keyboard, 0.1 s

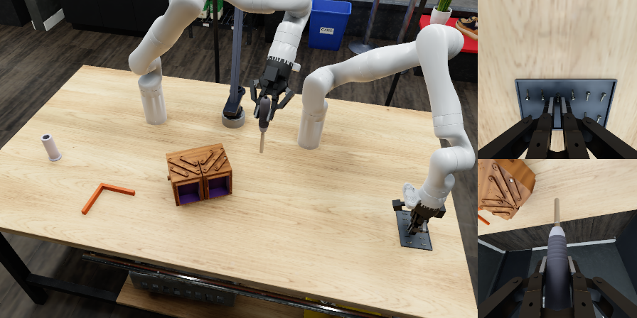R 79 660 854, -28 76 -58, 90 0 -44, 29. L 575 1018 716, 0 100 0, 17 0 99, 9. Camera 1046, 1 70 71, 100 -1 0

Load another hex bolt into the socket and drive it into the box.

R> d3 s1 x29
